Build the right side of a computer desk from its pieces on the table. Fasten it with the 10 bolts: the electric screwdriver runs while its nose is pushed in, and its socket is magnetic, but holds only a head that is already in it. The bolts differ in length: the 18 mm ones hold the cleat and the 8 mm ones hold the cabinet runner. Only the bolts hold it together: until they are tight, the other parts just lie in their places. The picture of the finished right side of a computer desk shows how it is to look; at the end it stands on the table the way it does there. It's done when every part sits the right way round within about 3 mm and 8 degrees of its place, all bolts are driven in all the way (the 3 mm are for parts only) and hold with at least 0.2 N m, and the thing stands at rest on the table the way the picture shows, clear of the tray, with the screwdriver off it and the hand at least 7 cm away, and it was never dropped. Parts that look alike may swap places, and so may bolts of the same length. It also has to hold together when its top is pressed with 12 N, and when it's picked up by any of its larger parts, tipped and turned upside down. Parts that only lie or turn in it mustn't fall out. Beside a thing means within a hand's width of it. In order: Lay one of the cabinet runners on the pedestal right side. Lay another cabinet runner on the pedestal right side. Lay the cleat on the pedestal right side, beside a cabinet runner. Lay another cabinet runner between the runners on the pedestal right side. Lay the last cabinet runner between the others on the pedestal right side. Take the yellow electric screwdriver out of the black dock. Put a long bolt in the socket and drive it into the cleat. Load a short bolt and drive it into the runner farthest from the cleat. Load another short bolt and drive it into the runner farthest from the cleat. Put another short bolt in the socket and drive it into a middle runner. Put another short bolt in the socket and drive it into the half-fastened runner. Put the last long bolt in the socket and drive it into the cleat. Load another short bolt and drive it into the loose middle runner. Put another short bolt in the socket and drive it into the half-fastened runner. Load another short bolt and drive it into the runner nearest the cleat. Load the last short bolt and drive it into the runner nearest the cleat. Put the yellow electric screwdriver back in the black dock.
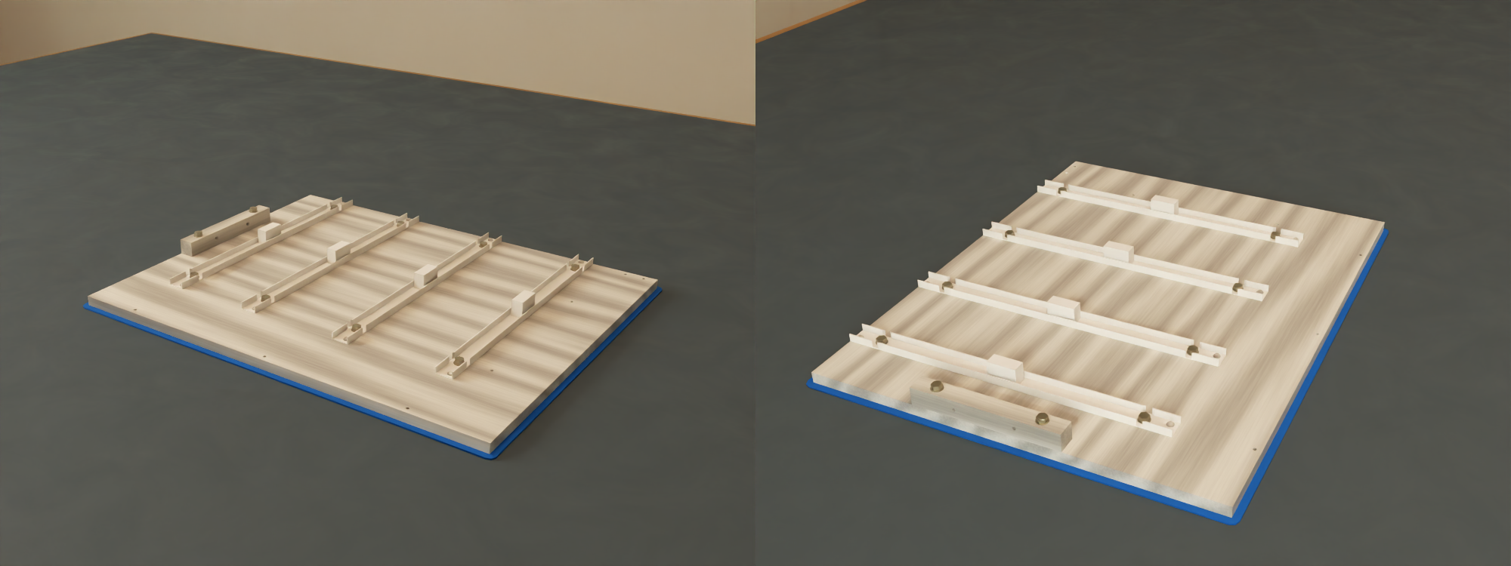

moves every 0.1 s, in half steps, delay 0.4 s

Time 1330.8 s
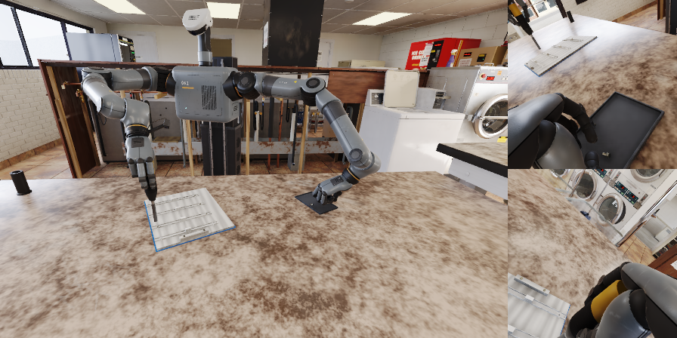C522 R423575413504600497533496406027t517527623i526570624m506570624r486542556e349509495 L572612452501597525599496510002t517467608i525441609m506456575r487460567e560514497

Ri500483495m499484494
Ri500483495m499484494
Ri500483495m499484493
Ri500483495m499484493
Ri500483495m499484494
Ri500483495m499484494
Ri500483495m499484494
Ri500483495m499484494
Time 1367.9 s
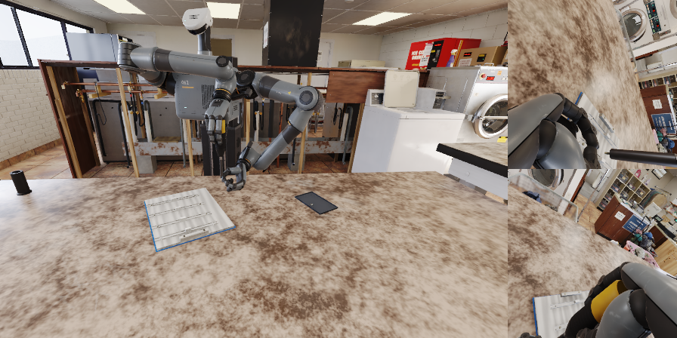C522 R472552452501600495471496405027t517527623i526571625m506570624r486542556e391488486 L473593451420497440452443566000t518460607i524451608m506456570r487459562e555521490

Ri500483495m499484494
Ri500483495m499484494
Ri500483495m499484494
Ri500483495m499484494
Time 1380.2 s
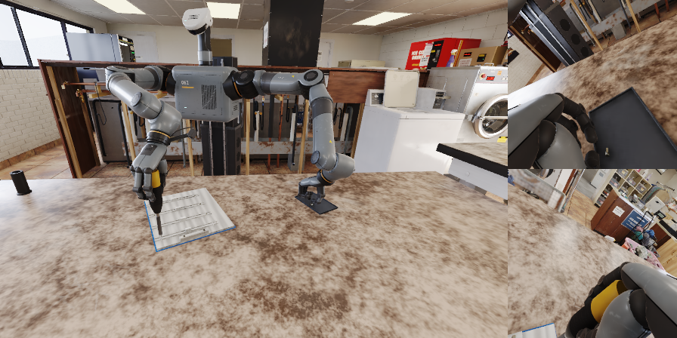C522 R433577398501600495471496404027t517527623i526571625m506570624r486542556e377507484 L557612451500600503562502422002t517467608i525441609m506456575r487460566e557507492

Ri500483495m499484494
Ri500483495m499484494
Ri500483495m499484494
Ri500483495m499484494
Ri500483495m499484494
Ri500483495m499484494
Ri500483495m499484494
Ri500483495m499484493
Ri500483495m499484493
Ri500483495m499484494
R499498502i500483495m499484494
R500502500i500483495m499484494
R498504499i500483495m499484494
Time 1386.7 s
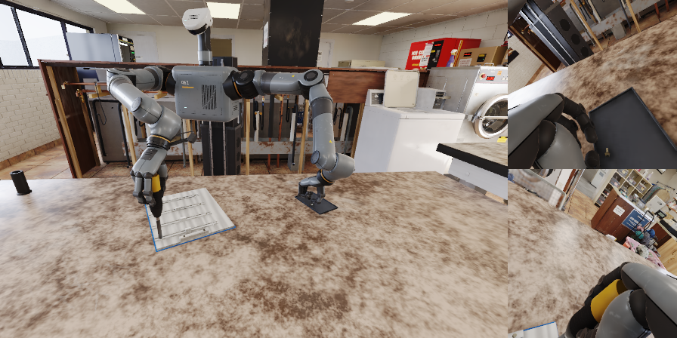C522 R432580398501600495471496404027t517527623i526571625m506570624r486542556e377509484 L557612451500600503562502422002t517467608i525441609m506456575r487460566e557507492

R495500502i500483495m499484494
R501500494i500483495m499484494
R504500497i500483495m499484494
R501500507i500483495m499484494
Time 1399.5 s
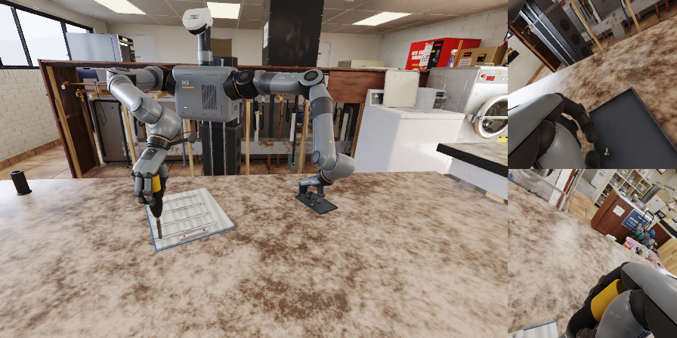C522 R432580398501600495471496405027t517527623i526571625m506570624r486542556e377509484 L557612452500600503562502422002t517467608i525441609m506456575r487460566e557507492

Ri500483495m499484494
Ri500483495m499484494
Ri500483495m499484494
Ri500483495m499484494
Ri500483495m499484494
Ri500483495m499484494
Ri500483495m499484494
Ri500483495m499484494
Ri500483495m499484494
Ri500483495m499484494
Ri500483495m499484494
Ri500483495m499484494
Ri500483495m499484494
Ri500483495m499484494
Ri500483495m499484494
Ri500483495m499484494
Ri500483495m499484494
Ri500483495m499484494
Ri500483495m499484494
Ri500483495m499484494
Ri500483495m499484494
Ri500483495m499484494
Ri500483495m499484494
Ri500483495m499484494
Ri500483495m499484494
Ri500483495m499484494
Ri500483495m499484494
R500504500i500483495m499484494
R500508500i500483495m499484494
R500508500i500483495m499484494
R500508500i500483495m499484494
R500508500i500483495m499484494
R498508499i500483496m499484494
Ri500483496m499484494
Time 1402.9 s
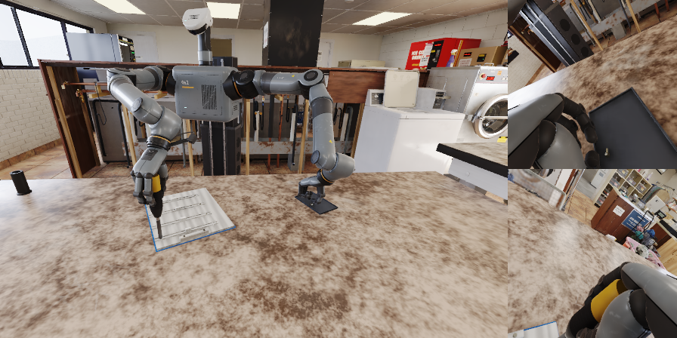C522 R432581398501600495471496405027t517527623i526571624m506570624r486542556e378509484 L557612452500600503562502422002t517467608i525441609m506456575r487460566e557507492

Ri500483495m499484494
Ri500482495m499484494
R500508500i500482495m499484494
Ri500483495m499484494
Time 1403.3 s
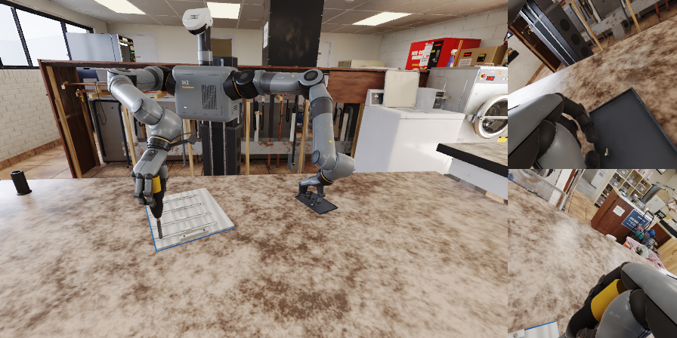C522 R432581398501600495471496405027t517527623i526571624m506570624r486542556e378509484 L557612452500600503562502422002t517467608i525441609m506456575r487460566e557507492

Ri500483495m499484494
Ri500483495m499484494
Ri500483495m499484494
R500508500i500483495m499484494
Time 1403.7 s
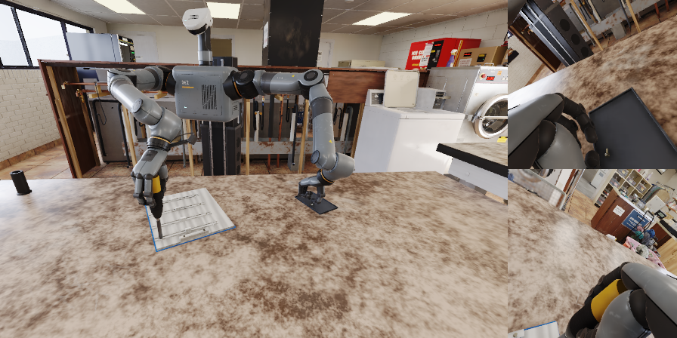C522 R433581398501600495471496405027t517527623i526571624m506570624r486542556e378509484 L557612452500600503562502422002t517467608i525441609m506456575r487460566e557507492

Ri500483495m499484494
Ri500483496m499484494
R498508499i500483496m499484494
Ri500483495m499484494
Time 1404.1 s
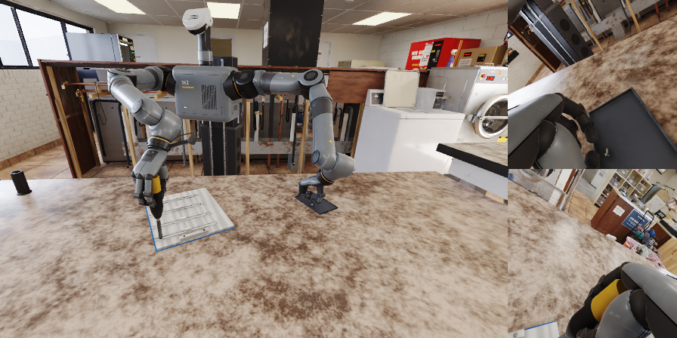C522 R433581398501600495471496405027t517527623i526571624m506570624r486542556e378510484 L557612452500600503562502422002t517467608i525441609m506456575r487460566e557507492

Ri500482495m499484494
Ri500482495m499484494
R500508500i500483495m499484494
Ri500483495m499484494
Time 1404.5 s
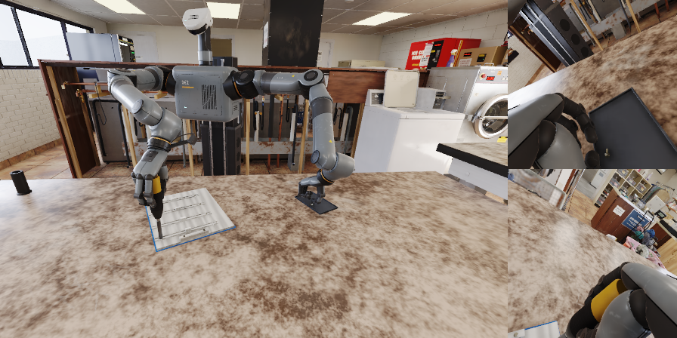C522 R432581398501600495471495405027t517527623i526571625m506570624r486542556e378510484 L557612452500600503562502422002t517467608i525441609m506456575r487460566e557507492

Ri500483495m499484494
Ri500483495m499484494
R498508499i500483495m499484494
Ri500483496m499484494
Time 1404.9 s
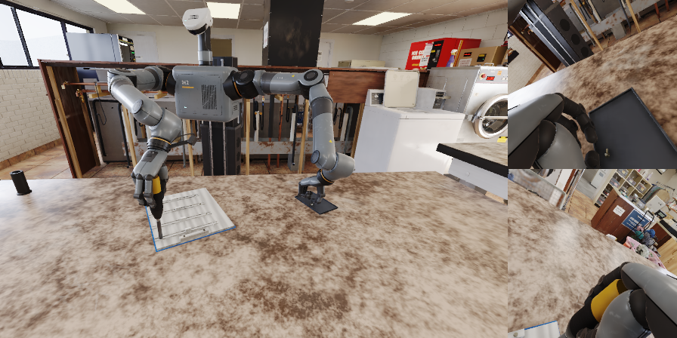C522 R433582398501600495471496404027t517527623i526571624m506570624r486542556e378510484 L557612452500600503562502422002t517467608i525441609m506456575r487460566e557507492

Rt503533487i500483496m499484494
Ri500483495m499484494
R500508500i500482495m499484494
Rt505533487i500483495m499483494
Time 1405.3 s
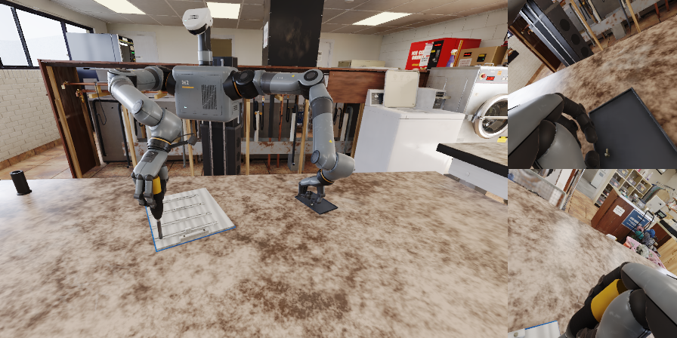C522 R433582398501600495471496405027t517527623i526571624m506570624r486542556e378510484 L557612452500600503562502422002t517467608i525441609m506456575r487460566e557507492

R497508501t514533487i500485496m499481493
Rt516533487i500486496m499481493
Ri500484495m499482493
Ri500483496m499483494
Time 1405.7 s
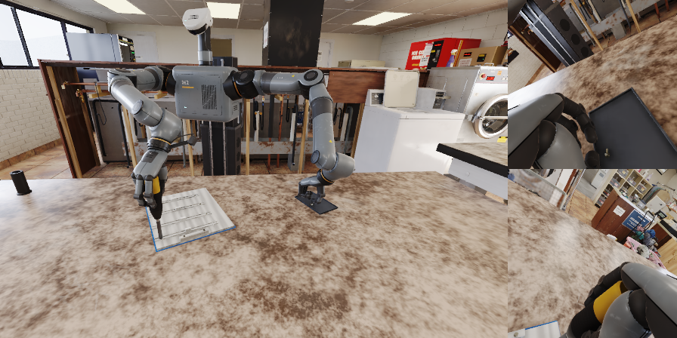C522 R433582398501600495471495404026t507528622i526569624m506572624r486542556e378510484 L557612452500600503562502422002t517467608i525441609m506456575r487460566e557507492

Rt504533487i500482495m499484494
Ri500482495m499484494
Ri500482495m499484494e517474497
Ri500482495m499484494 Le500500500
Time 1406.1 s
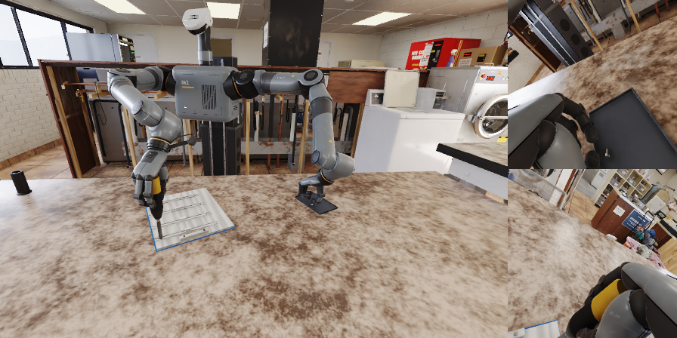C522 R432582398501600495471495404027t518527623i526571624m506570624r486542556e378510484 L557612452500600503562502422002t517467608i525441609m506456575r487460566e557507492

Ri500482495m499484494e507494499
R498510499i500482495m499484494
Ri500483496m499483494
Rt513533487i500484496m499481493
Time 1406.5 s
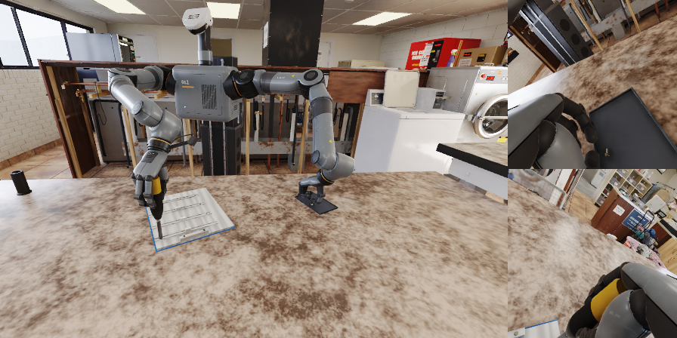C522 R432582398501600495471495404027t518527623i526571624m506570624r486542556e379507484 L557612452500600503563502422002t517467608i525441609m506456575r487460566e556507491

Rt512533487i500484496m499482493
Ri500483495m499483493
R500508500t505533486i500482495m499484494
Ri500482495m499485494
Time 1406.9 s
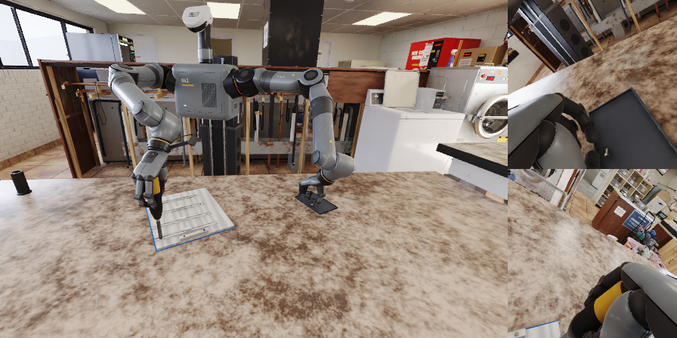C522 R432582398501600495471495404027t514527623i526570624m506571624r486542556e379506484 L557612452500600503562502422002t517467608i525441609m506456575r487460566e556507491

Rt503533487i500482495m499485495
Ri500482495m499485495
Rt502533487i500482495m499485495
Ri500482495m499485494
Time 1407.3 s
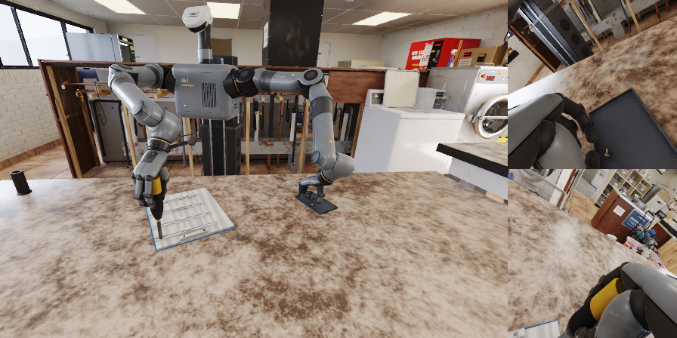C522 R432582398501600495471496404027t520527623i526571625m506569623r486542556e379506484 L557612452500600503562502422002t517467608i525441609m506456575r487460566e556507491

Ri500482495m499485494
Ri500482495m499484494
Ri500482495m499484494
Ri500482495m499484494
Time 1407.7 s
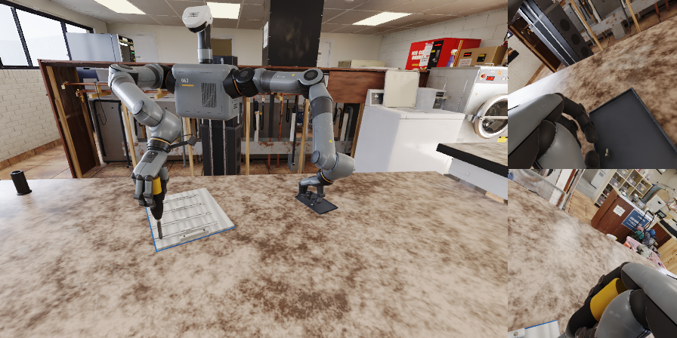C522 R432582398501600495471496405027t519527623i526571625m506569624r486542556e379506484 L557612452500600503562502422002t517467608i525441609m506456575r487460566e556507491

Ri500482495m499484494
Ri500482495m499484494
Ri500482495m499484494
Ri500482495m499484494
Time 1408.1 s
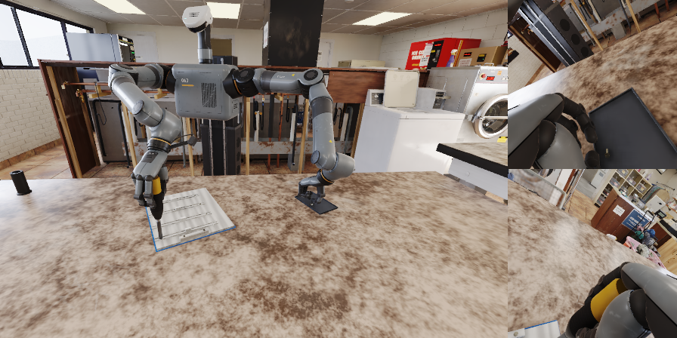C522 R432582398501600495471496405027t518527623i526571625m506569624r486542556e379506484 L557612452500600503562502422002t517467608i525441609m506456575r487460566e556507491

Rt503533487i500482495m499484494
Ri500482495m499484494
Ri500482495m499484494
Ri500482495m499484494
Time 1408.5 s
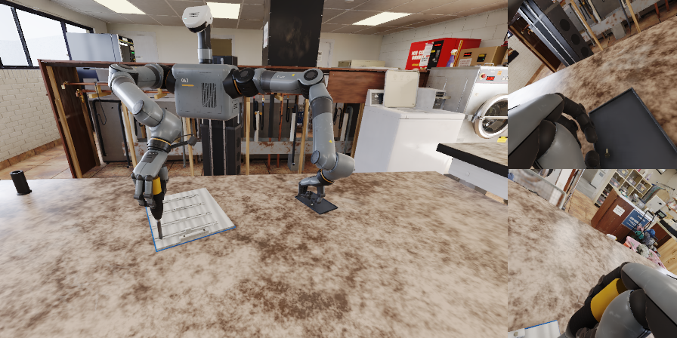C522 R432582398501600495471495405027t518527623i526571625m506569624r486542556e379506484 L557612452500600503562502422002t517467608i525441609m506456575r487460566e556507491

Ri500482495m499484494
Rt503533487i500482495m499484494
Ri500482495m499484494
Ri500482495m499484494
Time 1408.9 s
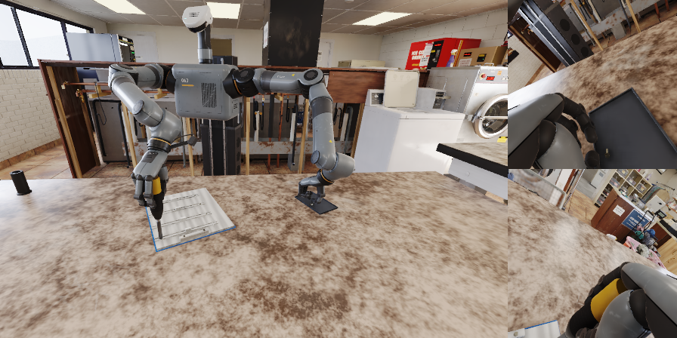C522 R432582398501600495471495405027t518527623i526571625m506569624r486542556e379506484 L557612452500600503562502422002t517467608i525441609m506456575r487460566e556507491

Ri500482495m499484494
Ri500482495m499484494
Rt503533487i500482495m499484494
Ri500482495m499484494
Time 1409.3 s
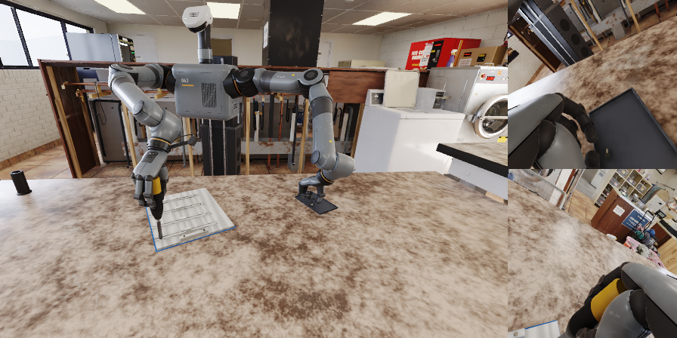C522 R432582398501600495471495405027t518527623i526571625m506569624r486542556e379506484 L557612452500600503562502422002t517467608i525441609m506456575r487460566e556507491

Ri500482495m499484494
Ri500482495m499484494
R500504500i500482495m499484494 L500502500t500502500i500498500
R498496499i500482495m499484494 L504508502
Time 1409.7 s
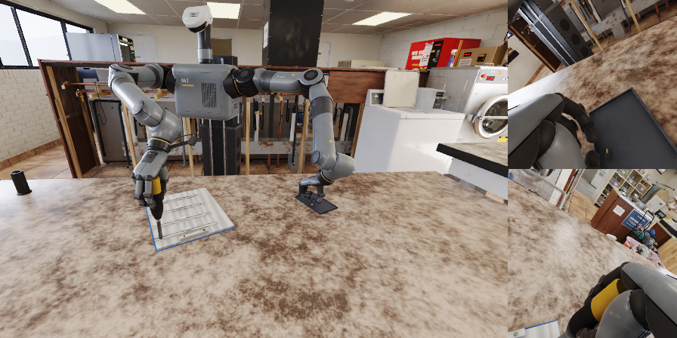C522 R432582398501600495471495405027t517527623i526571625m506570624r486542556e379506484 L557612452500600503562502422002t517467608i525441609m506456575r487460566e556507491

R499486497i500482495m499484494 L507514503500498500500
R501476498i500482495m499484494 L509518504
R500464500i500482495m499484494 L507516503499498502500
R499464502i500482495m499484494 L505510504
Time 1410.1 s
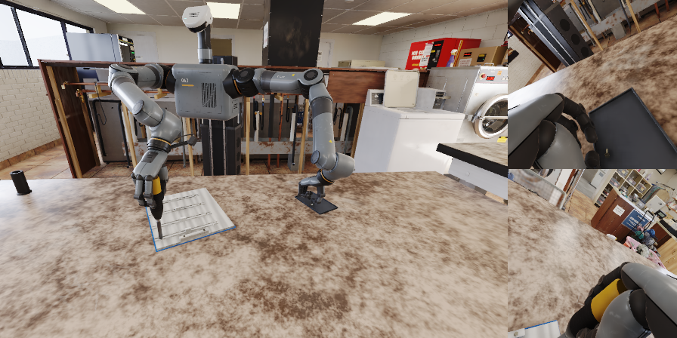C522 R432582398501600495471496405027t517527623i526571625m506570624r486542556e379506484 L558613452500600503562502422003t517467608i525440609m506456575r487460566e556507491

R501476503i500482495m499484493 L501506503
Ri500482495m499483493
Ri500482495m499483493
Ri500482495m499484493
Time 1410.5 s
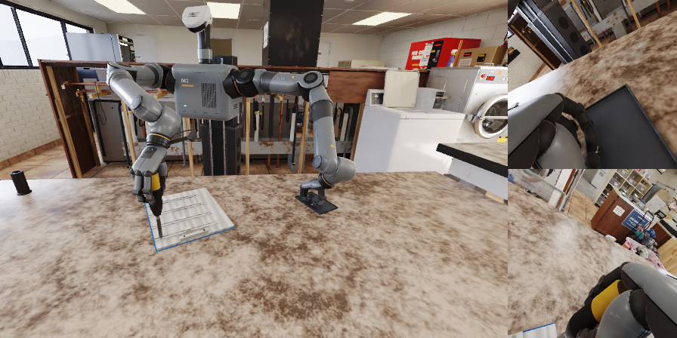C522 R432578398501600495471496405027t517527623i526571625m506570624r486542556e378504484 L559616452499600503563503423004t517468608i525439609m506456575r487460566e556509491

R499496502i500482495m499484493
Ri500482495m499484493
Ri500482495m499484494 L501500503
Ri500482495m499484494 L502502501
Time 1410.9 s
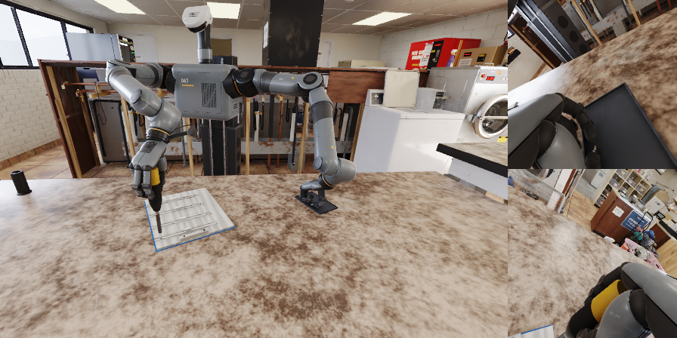C522 R433575398501600495471496405027t517527623i526571625m506570624r486542556e378502484 L559617452499600503564503423004t517468608i525439609m506456575r487460566e556510491

Ri500482495m499484494 L500504500
Ri500482495m499483493
Ri500482495m499483493
Ri500482495m499483493 L499502502
